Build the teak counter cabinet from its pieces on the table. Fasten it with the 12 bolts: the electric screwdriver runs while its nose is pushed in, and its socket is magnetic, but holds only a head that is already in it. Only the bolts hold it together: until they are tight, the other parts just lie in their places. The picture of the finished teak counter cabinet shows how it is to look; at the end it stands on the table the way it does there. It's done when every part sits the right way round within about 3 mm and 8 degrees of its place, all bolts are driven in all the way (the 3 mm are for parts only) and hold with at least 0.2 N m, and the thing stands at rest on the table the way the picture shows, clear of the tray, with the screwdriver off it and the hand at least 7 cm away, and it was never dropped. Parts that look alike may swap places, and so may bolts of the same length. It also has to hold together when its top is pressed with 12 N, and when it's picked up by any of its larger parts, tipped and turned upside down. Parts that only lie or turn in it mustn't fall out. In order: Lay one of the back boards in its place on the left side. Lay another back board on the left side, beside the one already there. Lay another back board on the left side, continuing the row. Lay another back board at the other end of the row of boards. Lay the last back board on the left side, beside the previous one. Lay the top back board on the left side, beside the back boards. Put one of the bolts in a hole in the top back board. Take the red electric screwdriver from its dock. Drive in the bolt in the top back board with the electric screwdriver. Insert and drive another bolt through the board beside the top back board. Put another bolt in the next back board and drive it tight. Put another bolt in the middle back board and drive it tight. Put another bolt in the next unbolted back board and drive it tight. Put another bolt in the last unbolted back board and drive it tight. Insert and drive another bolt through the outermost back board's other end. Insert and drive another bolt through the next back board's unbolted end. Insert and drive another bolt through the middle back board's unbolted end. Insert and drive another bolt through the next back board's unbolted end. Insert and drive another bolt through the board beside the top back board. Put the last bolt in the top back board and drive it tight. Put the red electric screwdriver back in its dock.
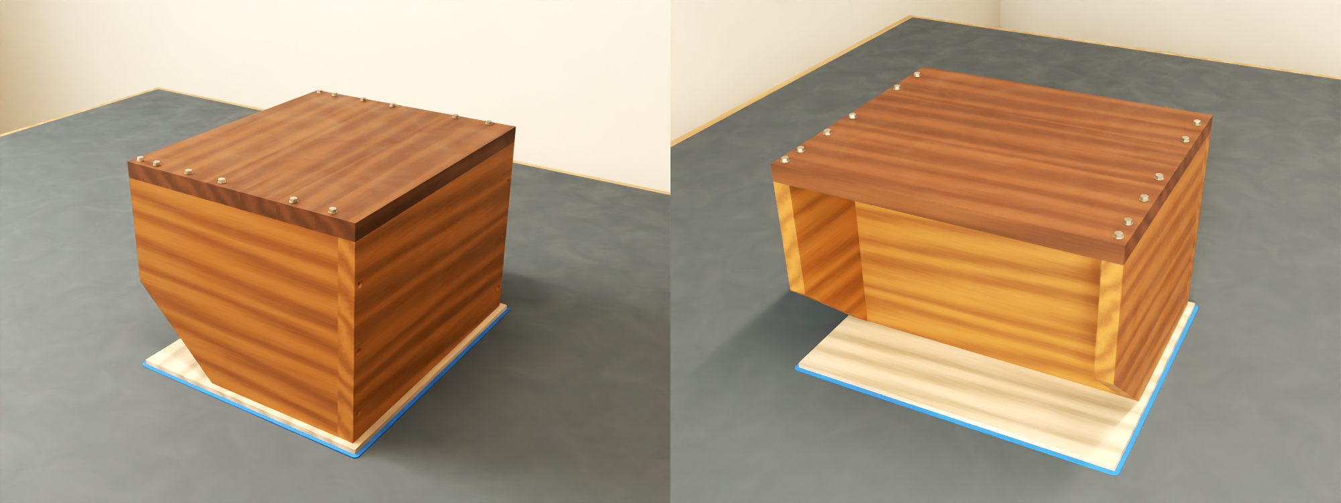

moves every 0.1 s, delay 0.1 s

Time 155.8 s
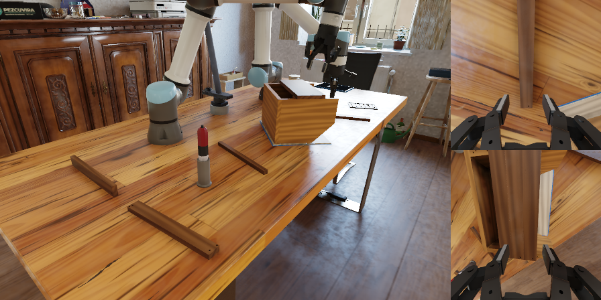C525 R590547545483599499598517506055 L635593610500600500468500405055

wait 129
L500502500500500500503
L500506500500500500503
L499511500500500500503
L500518500500500500503
L500525500500500500503
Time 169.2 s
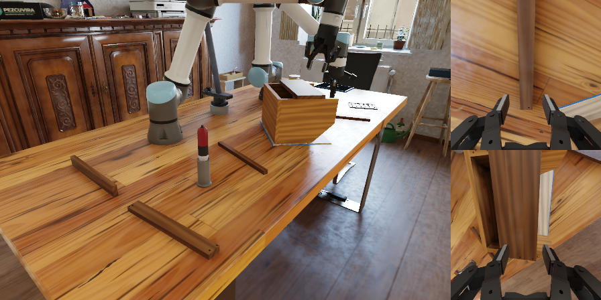C525 R590547544483599499598517506055 L635595610500600500468500405055

L500528500500500500495
L499527500
L499524500
L500519500
L500515500
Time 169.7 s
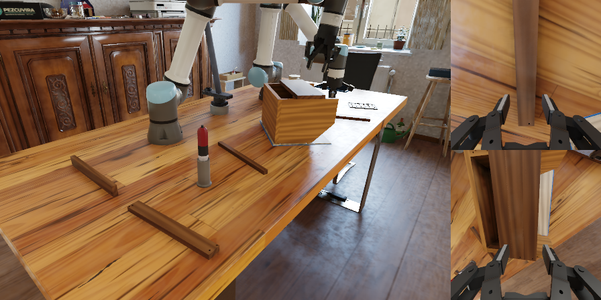C525 R590547544483599499598517506055 L635609610500600500468500405053

L500511500
L500506500
L500503500
L500502500
hold
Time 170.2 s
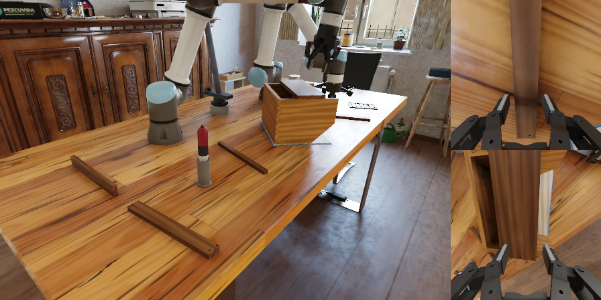C525 R590547544483599499598517506055 L635614610500600500468500405053

hold
L500499500500500500460
L500499500500500500460
L500500500500500500460
L500501500500500500490
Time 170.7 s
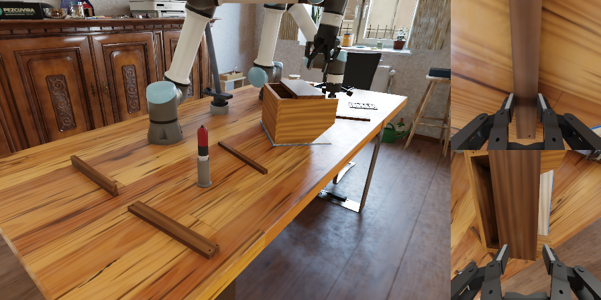C525 R590547544483599499598517506055 L635614610500600500468500405037

L500500500500500500490
L500500500500500500490
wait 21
R499500499500501500478
R495500495499502500500 L501496500
R489500490499504500500 L501492500500499500500
R481499484499507499500 L501486498500498500500
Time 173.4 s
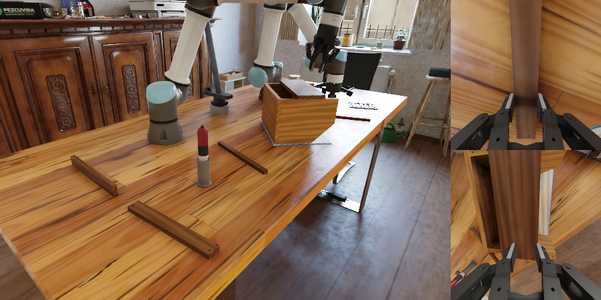C525 R589547544483598499598517505033 L635614610500600500468500405036

R474499477499510499500 L501481495500497500500
R468499471498513499500 L501476492500494500500
R464500467498514499500 L501473489500490501500
R460499465497515498500 L502469485500487501500
R460499467497516499500 L503469482500485501500
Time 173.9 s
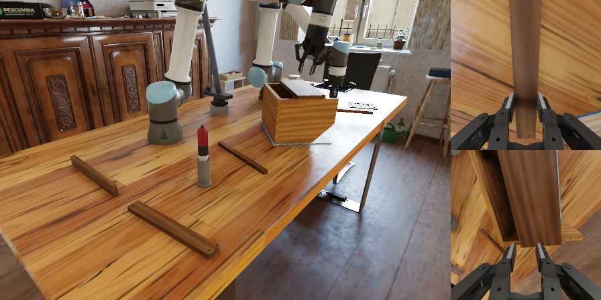C525 R576547532484599499598516488033 L635605608500600500475500403036

R461499468497516499500 L504469480500483501500
R460499467497516499500 L505468478500482502500
R458499469497515499500 L505468479500482502500
R456500471497516499500 L505468479500482502500
R455500474498516499500 L505468480501482502500
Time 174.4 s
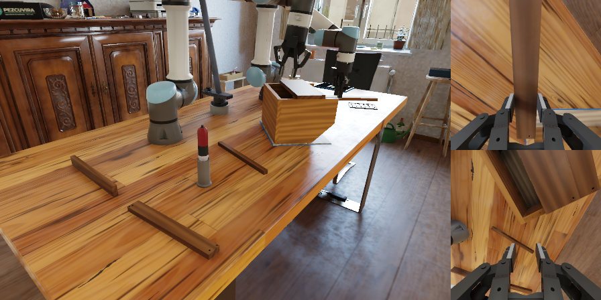C525 R552547513487599499589511456033 L637586596497600500509500400036

R454499477498516500500 L505467479501482502500
R451499480498516500500 L504467478501482501500
R451499482498515500500 L503470479501483502500
R449499481497516499500 L503469479501483502500
R450500482498516499500 L503470478501482502500
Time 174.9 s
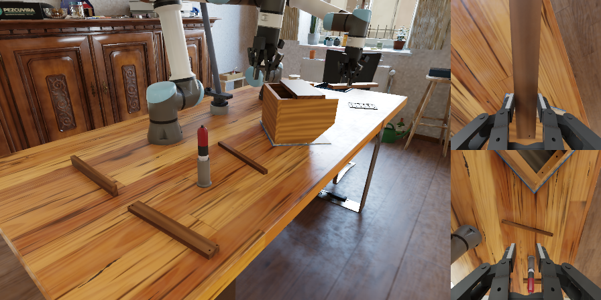C525 R527547501489599500572508432033 L639569585494600500542502409036

R450500482498516500500 L501473476501482501500
R451500482498515500500 L497479474501482502500
R451500482498515500500 L492485472501482502500
R452500482498516500500 L489491470502483502500
R450500480498516500500 L485496467502483502500
